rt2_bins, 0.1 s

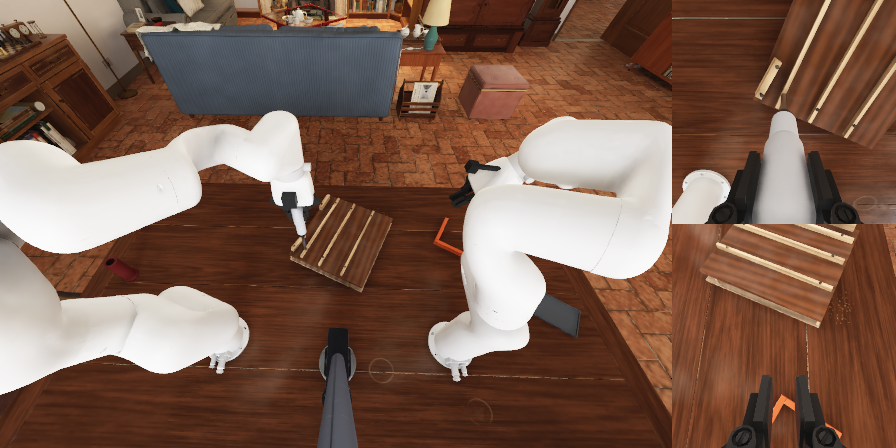R 415 -354 250, 0 64 -77, 100 0 0, 17. L 341 121 261, 0 -1 -100, 0 -100 1, 34. Camera -87 2 799, 59 2 -81, 3 -100 0

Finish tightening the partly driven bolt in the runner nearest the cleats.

0 128 128 128 128 128 128 207 128 128 128 128 128 128 255
